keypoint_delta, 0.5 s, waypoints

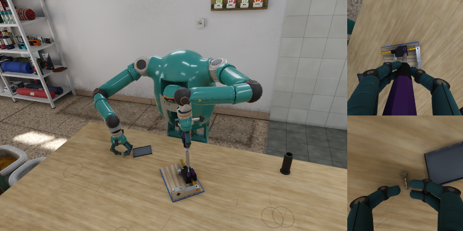R -374 890 1036, 4 100 0, 100 -4 -5, 17, tips 0 -17 130, 12 17 131, -12 16 131. L 4 653 810, 1 100 2, 12 2 -99, 16, tips 0 16 145, 12 -15 146, -12 -19 146. Base. Camera 906, -5 53 85, 100 9 0

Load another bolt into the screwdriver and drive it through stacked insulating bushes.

R500500500496500500505500500i500500500m500500500 L500503500498499514502499484t500471485i500524488m500524490
